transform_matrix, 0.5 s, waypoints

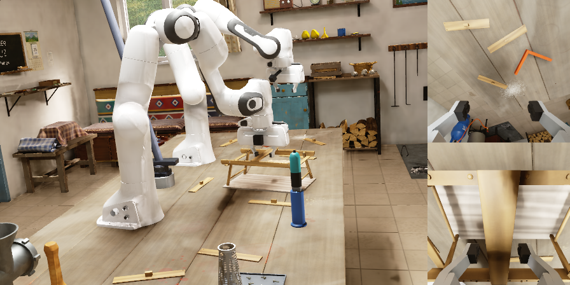R 421 8 117, 0 0 -100, 96 -26 0, 52. L 459 540 290, 0 0 -100, -86 50 0, 80. Camera 720 -1784 579, -26 94 -22, 97 24 -9
right matrix: 0.265 0.964 -0.004 0.421 0.964 -0.265 -0.003 0.008 -0.004 -0.003 -1.000 0.117; gripper: 0.052
left matrix: -0.503 -0.864 -0.001 0.459 -0.864 0.503 0.004 0.540 -0.003 0.003 -1.000 0.290; gripper: 0.080

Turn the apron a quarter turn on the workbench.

right matrix: 0.265 0.964 -0.004 0.421 0.964 -0.265 -0.003 0.007 -0.003 -0.003 -1.000 0.117; gripper: 0.000
left matrix: -0.504 -0.864 -0.001 0.459 -0.864 0.504 0.005 0.540 -0.004 0.003 -1.000 0.290
